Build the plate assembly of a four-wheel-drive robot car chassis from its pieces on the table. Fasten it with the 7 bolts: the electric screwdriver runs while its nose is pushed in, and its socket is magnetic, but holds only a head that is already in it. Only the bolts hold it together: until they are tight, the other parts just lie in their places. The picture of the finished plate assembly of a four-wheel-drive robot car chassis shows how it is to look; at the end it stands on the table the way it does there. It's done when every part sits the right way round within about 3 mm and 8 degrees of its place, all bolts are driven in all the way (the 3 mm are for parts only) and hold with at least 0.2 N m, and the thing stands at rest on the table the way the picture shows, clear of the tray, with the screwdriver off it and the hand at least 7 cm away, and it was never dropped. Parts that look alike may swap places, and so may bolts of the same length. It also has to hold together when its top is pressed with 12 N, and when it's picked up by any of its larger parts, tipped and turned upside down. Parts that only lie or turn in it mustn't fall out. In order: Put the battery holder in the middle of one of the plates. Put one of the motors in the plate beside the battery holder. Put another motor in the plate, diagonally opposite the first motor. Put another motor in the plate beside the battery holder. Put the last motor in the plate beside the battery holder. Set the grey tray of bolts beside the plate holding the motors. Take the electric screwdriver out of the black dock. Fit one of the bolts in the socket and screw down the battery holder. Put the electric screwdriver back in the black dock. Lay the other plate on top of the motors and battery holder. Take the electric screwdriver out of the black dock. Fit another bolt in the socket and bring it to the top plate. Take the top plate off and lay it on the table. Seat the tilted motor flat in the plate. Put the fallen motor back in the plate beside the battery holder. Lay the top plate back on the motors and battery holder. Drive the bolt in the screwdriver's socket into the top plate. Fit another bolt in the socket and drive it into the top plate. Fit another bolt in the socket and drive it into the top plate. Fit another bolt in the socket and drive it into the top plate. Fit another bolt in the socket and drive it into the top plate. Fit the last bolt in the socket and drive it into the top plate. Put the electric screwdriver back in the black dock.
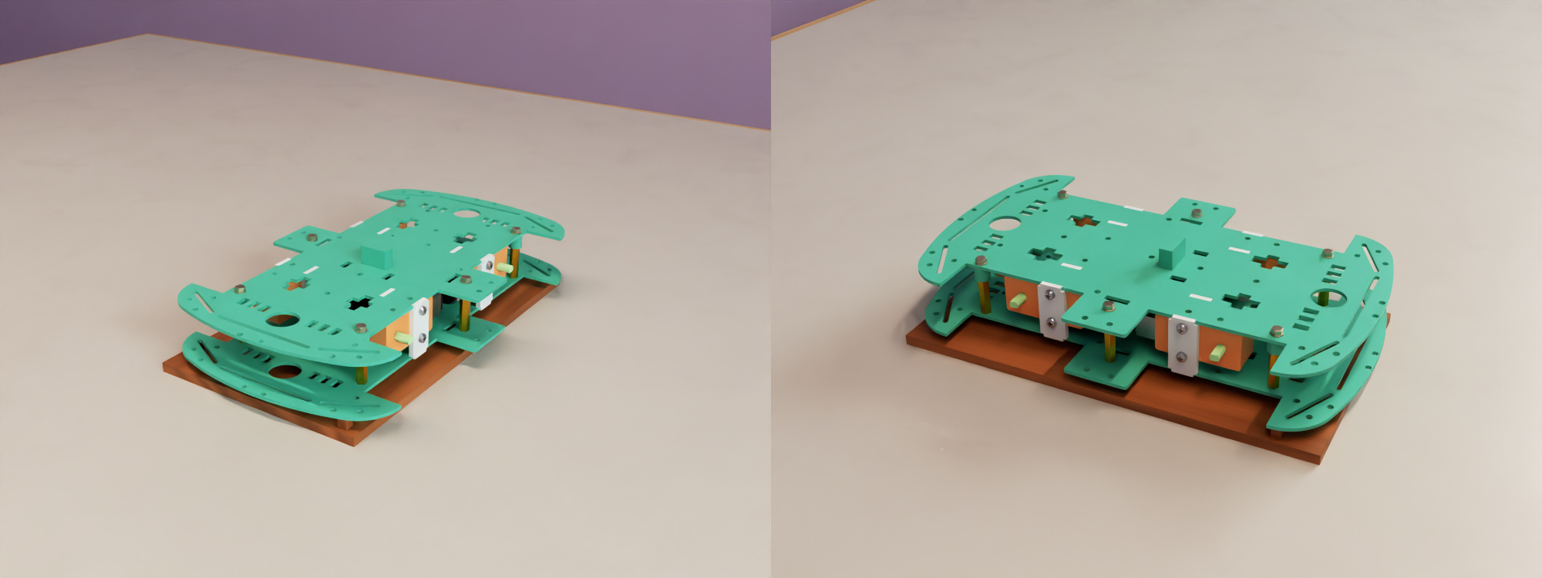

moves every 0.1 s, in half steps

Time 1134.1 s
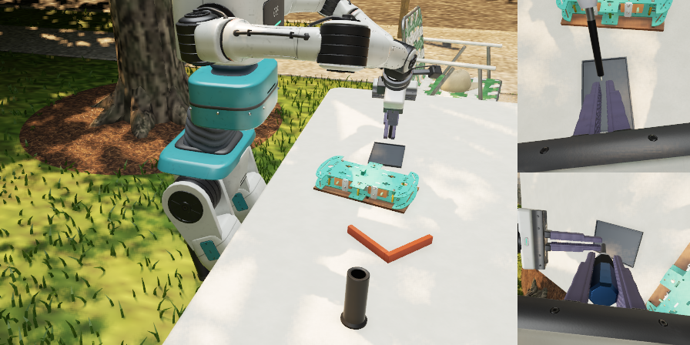C528 R589627565518578559477562425028e535553466 L594652586484578439403500526009e556568675

R501460457482522521500 L484468456496498500500e507484493
R506460446477528524500 L479466438496496500500
R508466438471534526500 L474472426496496500500
R507472434470536527500 L472478420496496500500
R509476432470538524500 L475480416496496500500
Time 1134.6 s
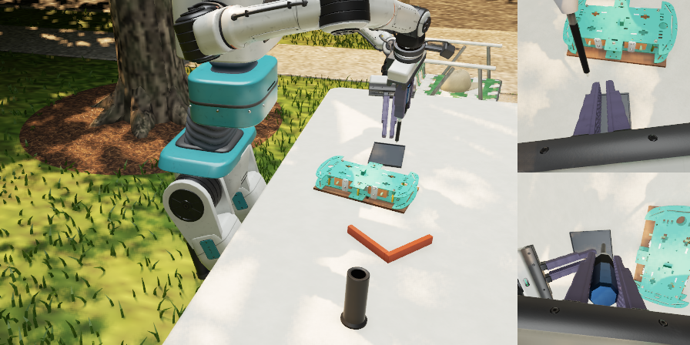C528 R591616549511593534443534425028e535536471 L588643568486575436403501522009e561565671

R509486432468540521500 L471486419497496502500
R508494435467538519500 L470494420497496502500e531494456
R506504446469536515500 L472500420496496500500
R503510457473530510500 L475506421493496500500
R502518473483520506500 L478516433
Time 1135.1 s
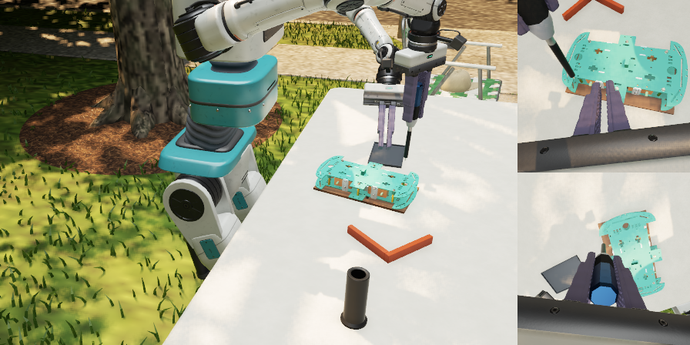C528 R592616533502600503417503445028e538529482 L580642545487572432402500519009e569565658

R502520484489514502500 L484522449496496500500e521506455
R498520494494506502500 L488526467
R497512499 L493524485
R498504501500500500500 L497518495
L500514500
